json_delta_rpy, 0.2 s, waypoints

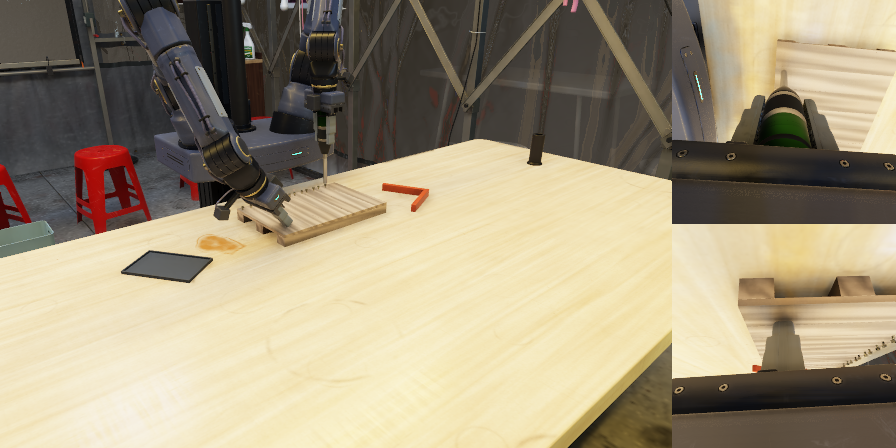R 447 -156 43, -8 61 -79, -99 -13 0, 0. L 289 73 165, 0 0 -100, 100 3 0, 38. Base. Camera 1322 -703 477, -72 57 -40, 62 78 0

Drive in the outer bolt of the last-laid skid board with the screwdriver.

{"right": {"position": {"x": 0.0, "y": 0.3, "z": -2.7}, "rotation": {"roll": -0.2, "pitch": -0.1, "yaw": 0.0}}, "left": {"position": {"x": 0.2, "y": -0.1, "z": 1.0}, "grip": 0.25}, "base": {"forward": 0.0, "left": -0.1, "turn_left": 0.0}}
